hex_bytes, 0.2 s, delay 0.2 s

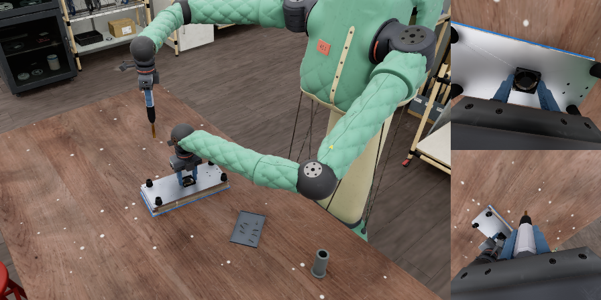R -289 763 1269, -1 100 -1, -6 1 100, 29. L -145 1007 1092, 1 100 0, 88 -2 48, 49. Base. Camera 1061, 0 62 78, 100 0 0

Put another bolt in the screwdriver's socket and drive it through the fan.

800800800800800800D3E8008008008008008006E2800800800
